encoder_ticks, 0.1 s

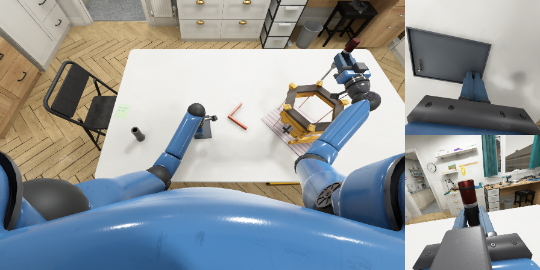R joints 44 29 79 73 -47 -65, 676 -579 358, 100 1 2, 1 -100 0, 30. L joints -25 15 81 0 -95 120, 488 26 15, 0 0 -100, -100 -9 0, 5. Torso joints 681. Base. Head 0 64. Camera 92 0 826, 44 0 -90, 0 -100 0
2553,2382,2952,2884,1508,1308,30,1764,2219,2965,2048,961,3417,5,681,0,0,2048,2049,2777

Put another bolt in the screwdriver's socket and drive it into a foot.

2552,2381,2951,2887,1509,1305,0,1763,2220,2963,2049,963,3419,8,681,0,0,2048,2050,2777
